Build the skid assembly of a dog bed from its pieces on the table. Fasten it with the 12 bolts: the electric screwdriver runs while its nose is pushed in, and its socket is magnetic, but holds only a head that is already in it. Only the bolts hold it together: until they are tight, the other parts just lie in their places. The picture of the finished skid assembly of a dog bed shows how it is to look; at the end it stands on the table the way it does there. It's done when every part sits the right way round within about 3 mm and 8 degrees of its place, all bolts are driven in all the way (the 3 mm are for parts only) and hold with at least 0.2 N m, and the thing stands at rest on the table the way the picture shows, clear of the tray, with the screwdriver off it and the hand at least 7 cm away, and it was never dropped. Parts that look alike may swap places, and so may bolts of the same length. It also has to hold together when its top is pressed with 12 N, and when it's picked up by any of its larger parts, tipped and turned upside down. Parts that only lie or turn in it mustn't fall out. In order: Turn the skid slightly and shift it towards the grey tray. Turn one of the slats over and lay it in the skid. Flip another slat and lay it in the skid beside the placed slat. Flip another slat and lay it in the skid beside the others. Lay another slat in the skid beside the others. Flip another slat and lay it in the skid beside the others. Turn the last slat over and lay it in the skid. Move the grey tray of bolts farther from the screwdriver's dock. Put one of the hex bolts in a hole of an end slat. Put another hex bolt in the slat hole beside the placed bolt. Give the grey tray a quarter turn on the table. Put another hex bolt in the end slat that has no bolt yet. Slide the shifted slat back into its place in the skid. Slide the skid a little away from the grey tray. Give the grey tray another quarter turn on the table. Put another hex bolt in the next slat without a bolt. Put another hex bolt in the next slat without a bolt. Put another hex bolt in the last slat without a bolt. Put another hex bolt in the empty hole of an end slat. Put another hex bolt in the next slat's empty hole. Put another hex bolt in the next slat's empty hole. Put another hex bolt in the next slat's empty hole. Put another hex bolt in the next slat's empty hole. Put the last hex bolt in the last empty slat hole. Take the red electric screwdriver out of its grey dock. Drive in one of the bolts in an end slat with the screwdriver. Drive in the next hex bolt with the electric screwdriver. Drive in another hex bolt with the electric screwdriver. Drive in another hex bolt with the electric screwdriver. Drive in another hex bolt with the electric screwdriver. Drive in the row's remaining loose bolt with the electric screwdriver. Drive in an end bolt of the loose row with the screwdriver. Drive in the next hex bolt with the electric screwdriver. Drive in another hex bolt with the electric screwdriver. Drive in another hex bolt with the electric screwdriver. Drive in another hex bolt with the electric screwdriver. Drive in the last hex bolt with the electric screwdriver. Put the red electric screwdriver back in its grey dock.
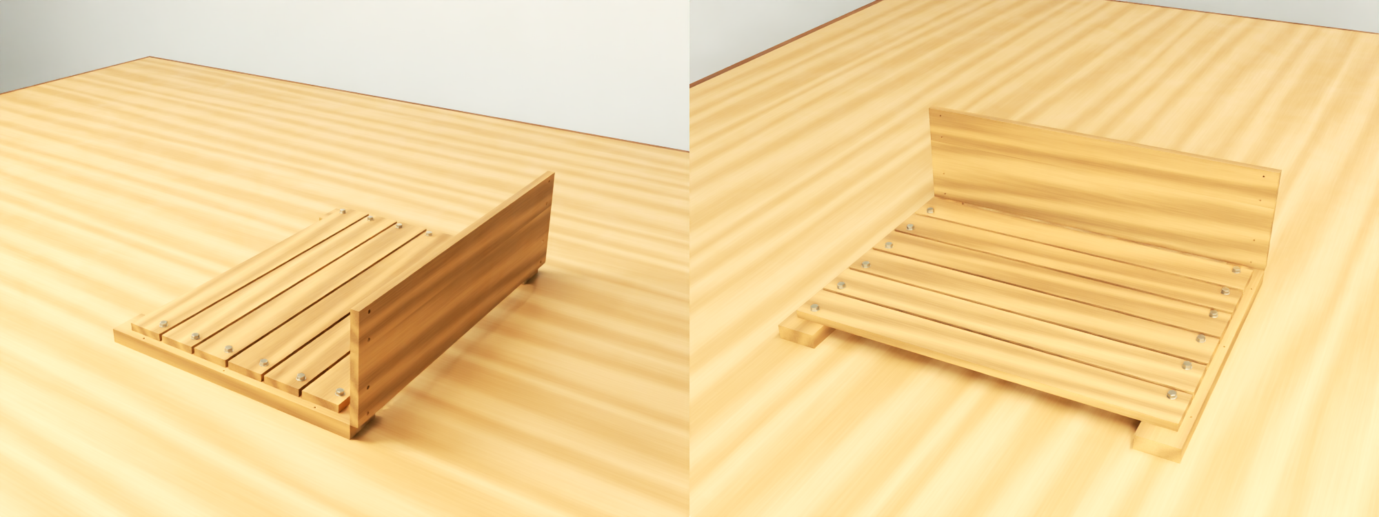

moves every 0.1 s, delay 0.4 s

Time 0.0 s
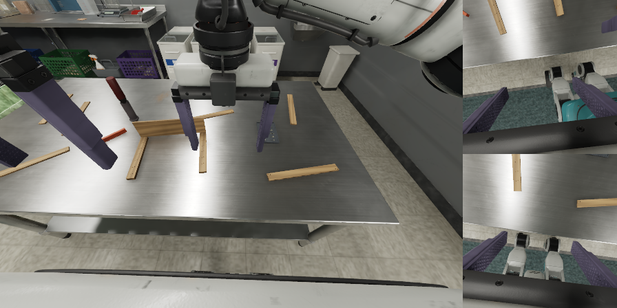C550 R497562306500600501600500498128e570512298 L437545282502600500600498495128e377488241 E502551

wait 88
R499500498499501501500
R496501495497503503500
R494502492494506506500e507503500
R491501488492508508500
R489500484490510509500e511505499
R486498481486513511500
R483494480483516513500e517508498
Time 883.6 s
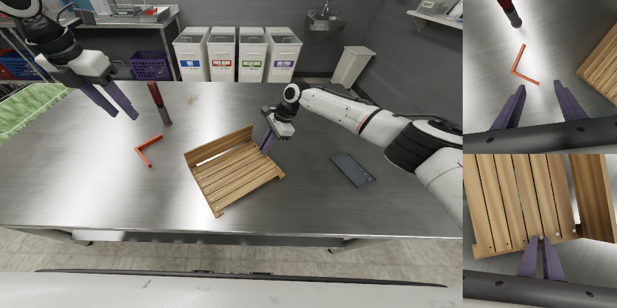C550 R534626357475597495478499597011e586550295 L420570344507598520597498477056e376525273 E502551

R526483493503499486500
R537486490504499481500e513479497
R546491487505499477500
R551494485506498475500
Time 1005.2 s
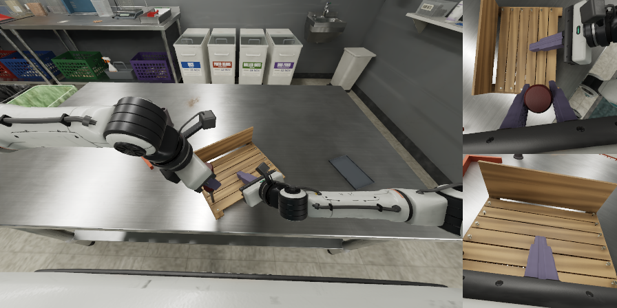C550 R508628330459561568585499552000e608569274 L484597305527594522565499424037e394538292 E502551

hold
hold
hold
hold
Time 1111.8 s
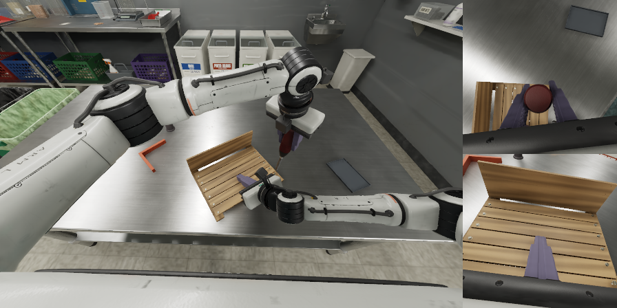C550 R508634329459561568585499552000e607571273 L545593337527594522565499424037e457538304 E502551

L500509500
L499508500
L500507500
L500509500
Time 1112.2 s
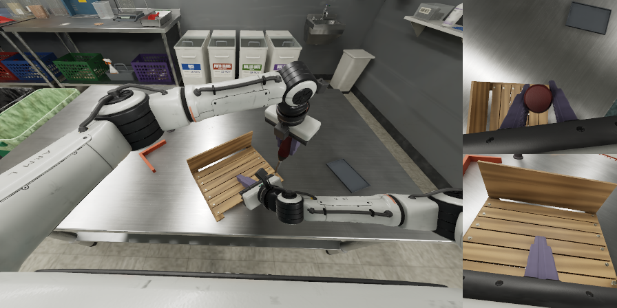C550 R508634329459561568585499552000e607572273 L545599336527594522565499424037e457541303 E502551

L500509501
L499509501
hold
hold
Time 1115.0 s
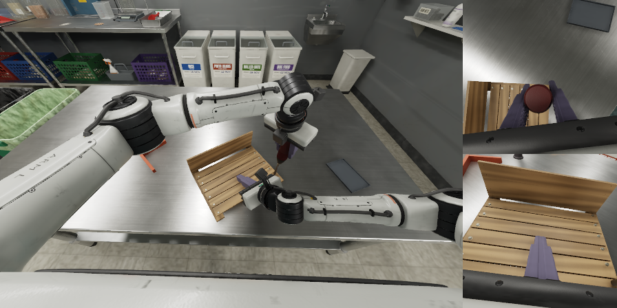C550 R508634330459561568585499552000e607572273 L545602336526594523565500424037e457543303 E502551

hold
hold
hold
hold
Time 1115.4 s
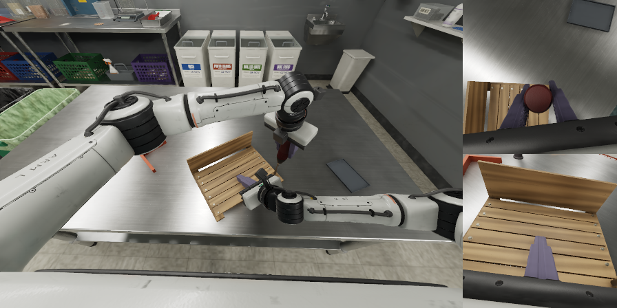C550 R508634330459561568585499552000e607572273 L545602337527594522565499424037e457543303 E502551

hold
L500505500
hold
L500505500
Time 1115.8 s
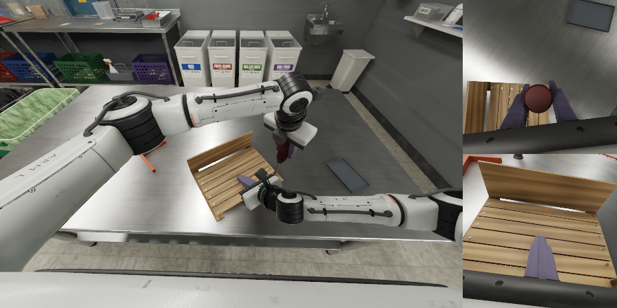C550 R508634329459561568585499552000e607572273 L545602337527594522565499424037e457543303 E502551

L500505500
L500506500
hold
L500506500
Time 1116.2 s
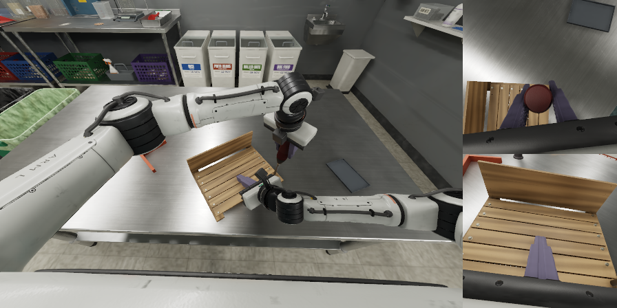C550 R508634330459561568585499552000e607572273 L545603337527594522566499425037e457543303 E502551

L500506500
L500507500
hold
hold
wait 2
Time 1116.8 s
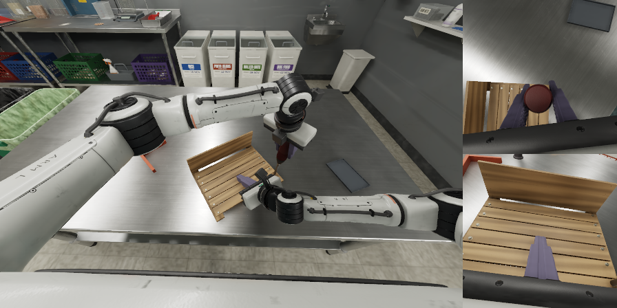C550 R508634330459561568585499552000e607572273 L545603337527594522565499424037e457544303 E502551

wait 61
L500505500
L500501500
L500496500
L497490500499499500500
L494483500499498500500
L485475500500496500500
L477473501500494500500
R501504499 L466475502500491500500
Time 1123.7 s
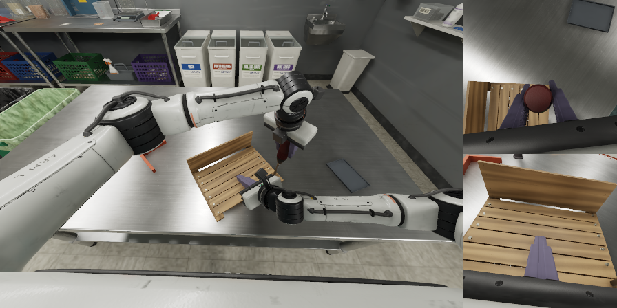C550 R507634329459561568585499552000e607572273 L545602337527594522565499424037e456543303 E502551

R501501499 L459477502500489500500e467487504
R502495500e501495503 L454480502499488500500
R502488500499500499500 L452483502499488500500e462492500
R508481501497501498500e506488505 L451487503500489501500
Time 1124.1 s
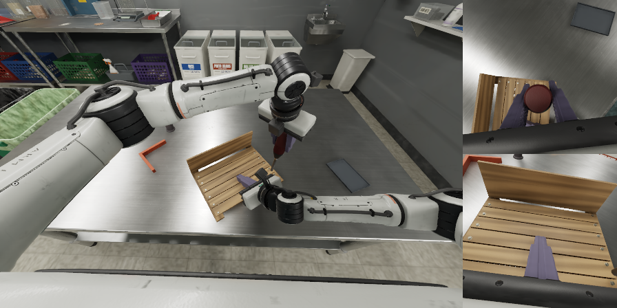C550 R508634329459561568585499552000e607572273 L537591337525594524571499429037e448538305 E502551

R514475502496503498540 L451487503500489501500e462493496
R523474503494504497500 L450490502499489501500
R531470505492505496500 L450488502500489500500
R536472505491506495500 L450491501500489500500
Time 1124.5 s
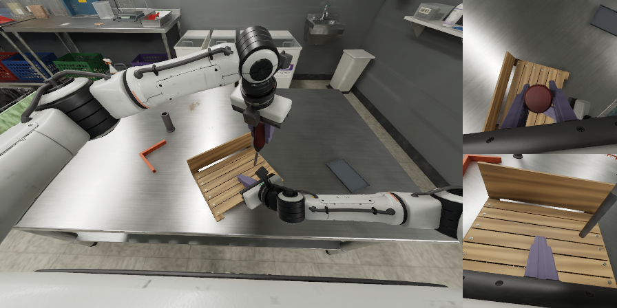C550 R509632329460563567585499552000e608569274 L517585337522594528582498443037e431537305 E502551

R538473506491506495500 L449492502500489501500
R539474506491506496500 L449493502499489501500
R540474506490506496500e515469491 L450493501499490500500e464496482
R540474506490506496500 L450494501500490500500
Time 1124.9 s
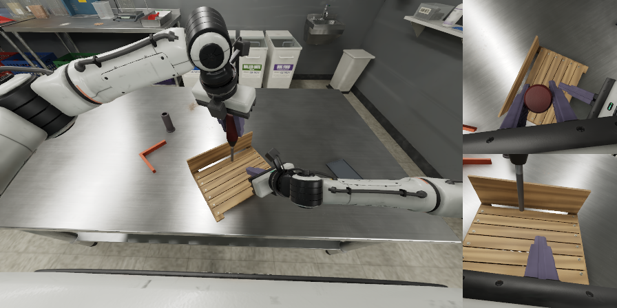C550 R520619331468571562589500546010e615556274 L495579338516593532591498458037e413535301 E502551

R540474506491506496500 L450494501500489501500
R541475506491506496500 L450495501500489501500
R542475506490506496500 L450495501500490500500
R541475506490506497500 L450495501500490500500
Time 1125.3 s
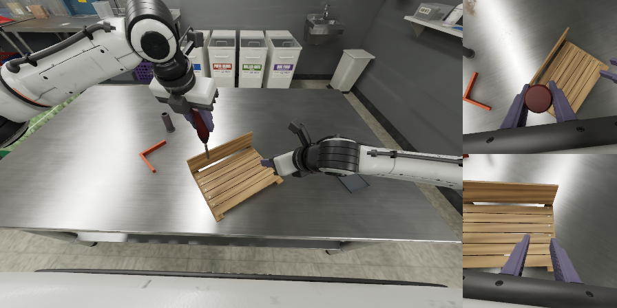C550 R538607333478581554593500538040e623542269 L472576338511594533596498473037e397533293 E502551

R541476505491506497500 L449494501500490500500
R541477505490506497500 L450495501500490501500e476497473
R541478506490507497500 L450496501500490501500
R539480506491506497500 L449497501500490501500
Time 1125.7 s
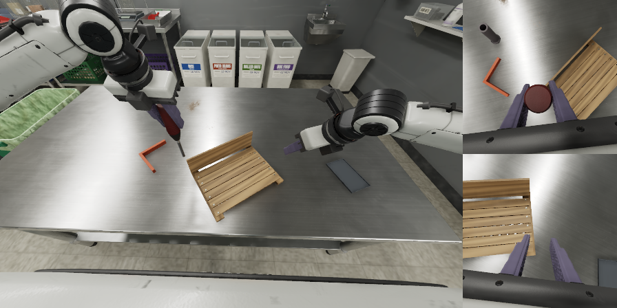C550 R556595335487589543595500530040e627535264 L450574339506594535599498488037e384534283 E502551

R536484504491505498500 L448497501500490500500
R528488504493504498500 L449496501500490500500
R519494502496503498500 L450497500500490500500
R511497501498502499500 L450498500500490501500
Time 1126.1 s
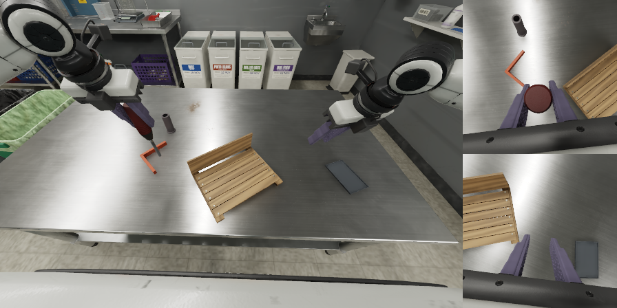C550 R574587338493595530598500520040e627531263 L428575339500594535600499504037e374536271 E502551

L450498500500490501500
L450497500500490500500
L449498501501489500500
L449499502501489501500
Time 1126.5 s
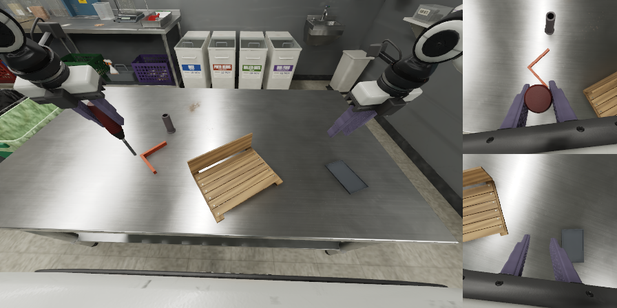C550 R585583339496598521599500515040e627530263 L405574340495594535598498519037e368535260 E502551

L450499502500490501500
L450499502500490500500
L449499501500490501500
L449499501501490501500
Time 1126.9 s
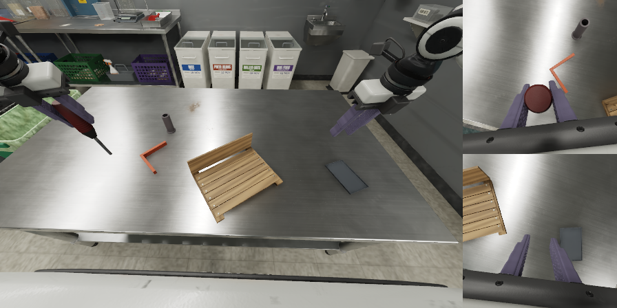C550 R585582339497598521599500515040e627530263 L383574340490593534594498534037e366534253 E502551

L450499501501489501500
L450500501500489501500
L451501501500489501500
L454503501501490501500
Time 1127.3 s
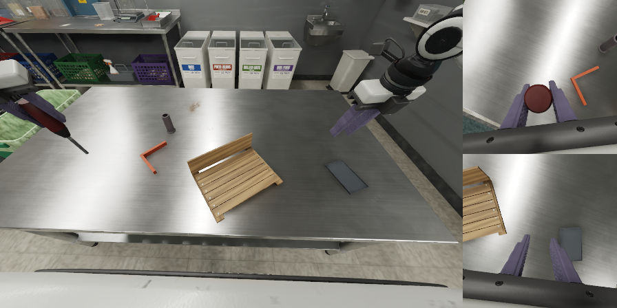C550 R585583339497598521599500515040e627530263 L360574341484594531588498548037e365534252 E502551

L459504501501492501500
L469503501500494501500
L480502502
L490500501501499501500
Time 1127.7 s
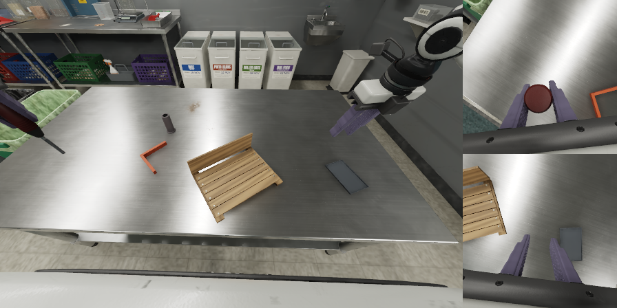C550 R585583339497598521599500515040e627530263 L338575341479594528578498562037e367535255 E502551

L497499500
hold
hold
hold
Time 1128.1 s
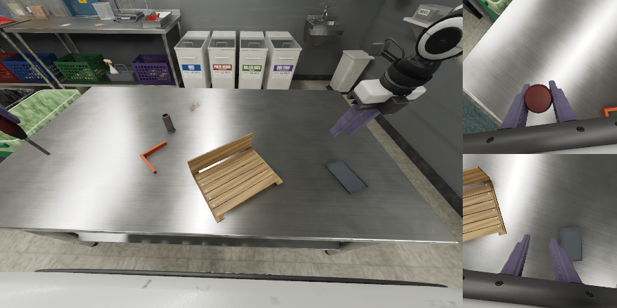C550 R585583339497598521599500515040e627530263 L326577342477593527574499568037e368535259 E502551

B500500499
R502500498 L503499503 B500500492
R509500494500502500500 L509499512500502500500 B500500480
R518500489500504500500 L519498523500504500500 B500500466
R523501484500505500500 L526497530499505501500 B500500453
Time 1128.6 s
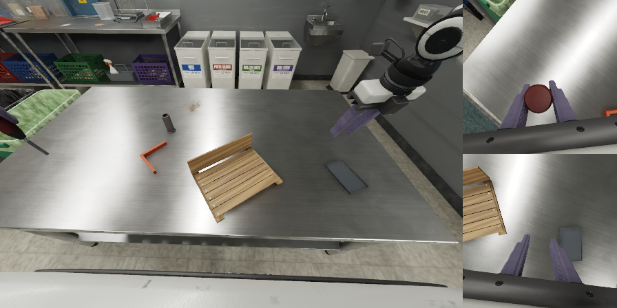C550 R585583339497598521599500515040e627530263 L325577342477593528573498568037e368535259 E502551

R524501482500506500500 L528497532500505501500 B500500442
R522500483500505500500 L526498529500505500500 B500500435
R517499486500504500500 L521498522500504500500 B500500431
R511500490500503500500 L515498515501503501500 B500500429
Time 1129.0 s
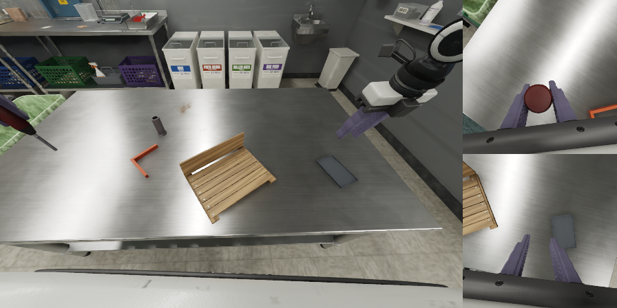C550 R592582334498598521599500510040e630530257 L332578351478593528577498564037e372535266 E502551

R506500494 L509498508 B500500431
R502500498 L502499501 B500500435
R496500503500499500500 L495498494500499500500 B500500443
R490500508500498500500 L488499487500498500500 B500500453
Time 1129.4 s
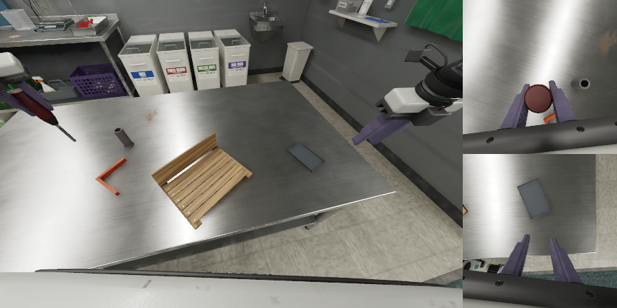C550 R599583328500598522600500503040e633531249 L341577361480593530581499559037e377534274 E502551

R485499512500497500500 L481499480500497499500 B500500465
R481499515500495500500 L476499473500495499500 B500500478
R478500517500494500500 L473499468501494500500
R477500517500495500500 L474499467501495500500
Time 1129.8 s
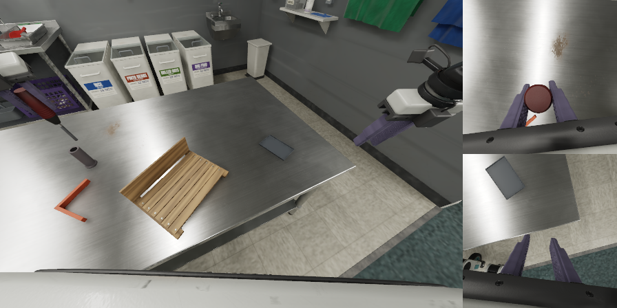C550 R597583329499598522600500505040e632531251 L340577359479593529580499560037e376535273 E502551

R481500513500496500500 L480499474500496499500
R489500507 L489499485
R497501503500499500500 L497498494
R500500501
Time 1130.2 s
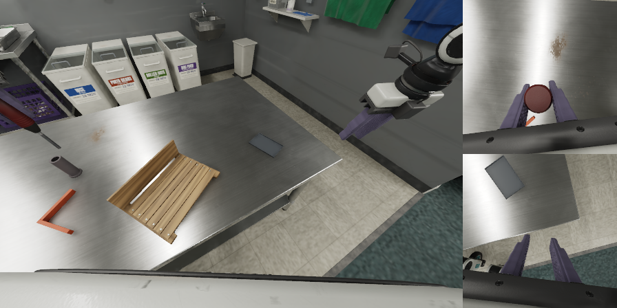C550 R588582337497598521599500513040e628531260 L329577346477593528575498566037e369536262 E502551

hold
hold
R500500500 L500499499
hold
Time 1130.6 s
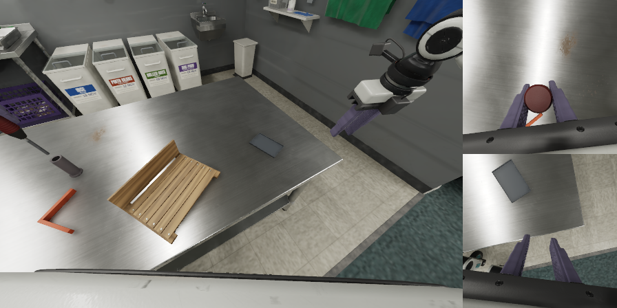C550 R585583339497598521599500515040e627531263 L326577342477593527574498568037e368535259 E502551

L501498500
E507500
E529500
E561500
E593500
E613500
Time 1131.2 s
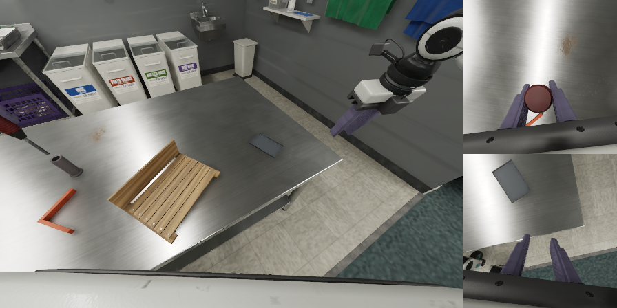C550 R586583338497598521599500514040e627531263 L327577343477593528574498567037e368535260 E502551

E617500
E603500
E573500
hold
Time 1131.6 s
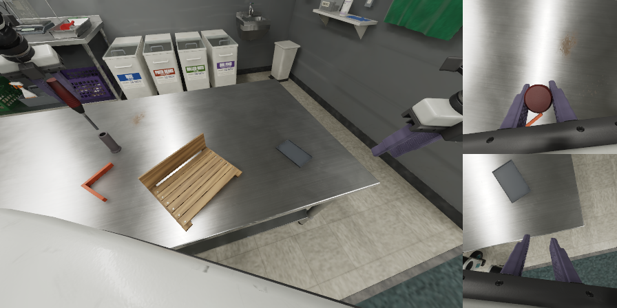C550 R617583303504598521598500480040e630531218 L374577394488593534592498539037e386535302 E522551

hold
hold
hold
hold
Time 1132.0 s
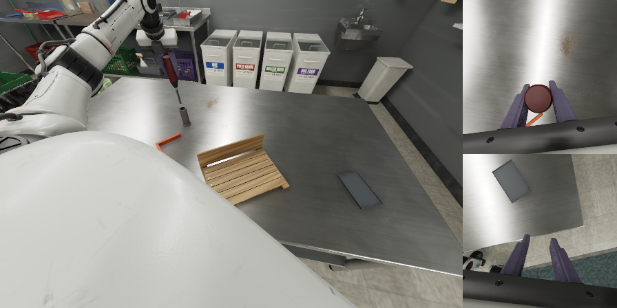C550 R635583256511598518584500446040e617531172 L441577429501593536600498503037e419535339 E543551

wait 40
L500500499
L501504499
L502509498
L502516498
L502522499
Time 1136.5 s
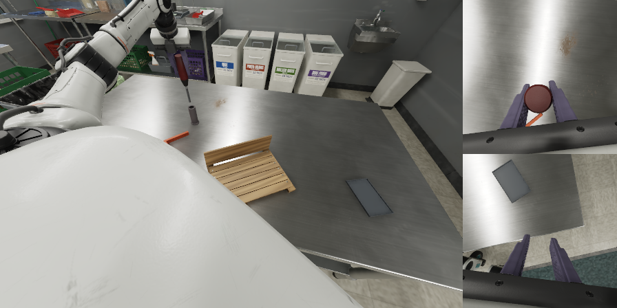C550 R635583253512598518583500445040e616531170 L445577430501593536600498501037e421535340 E544551

L501527499
L501530499
L500530499
L499527499
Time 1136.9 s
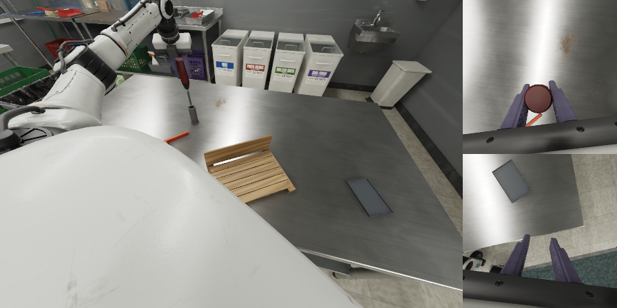C550 R635583253512598518583500445040e616531170 L446584429501593536600498501037e419538339 E544551

L499523499
L500519499
L500514500
L500511500
